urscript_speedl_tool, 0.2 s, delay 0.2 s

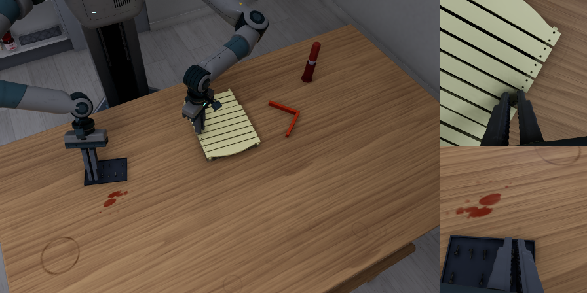R -418 1102 630, 4 87 -50, -100 0 -7, 8. L -57 1086 831, 0 100 0, -54 0 -84, 12. Base. Camera 1133, 2 82 57, 100 -2 0

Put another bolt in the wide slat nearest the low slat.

speedl(in_tool([-0.009, 0.000, 0.025, 0.07, -0.01, -0.12]), a=5) # right
rq_move(238) # right
speedl(in_tool([0.002, -0.002, -0.004, 0.00, 0.00, 0.00]), a=5) # left
rq_move(231) # left
set_base([0.000, 0.000, 0.00])
